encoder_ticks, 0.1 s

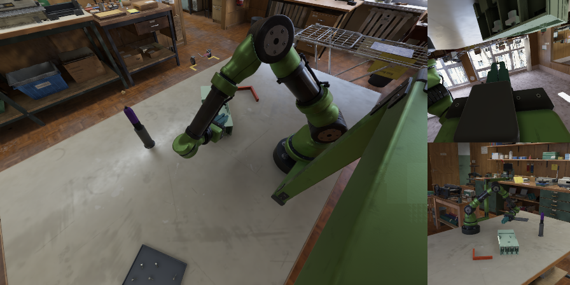R joints -33 44 27 104 -110 143 -68, 288 137 136, 17 -95 -28, 99 16 6, 6. Camera 31 449 536, 41 -41 -81, -71 -71 0
1675,2551,2356,3230,801,3672,1277,6

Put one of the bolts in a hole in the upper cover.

1697,2589,2341,3245,772,3657,1280,0
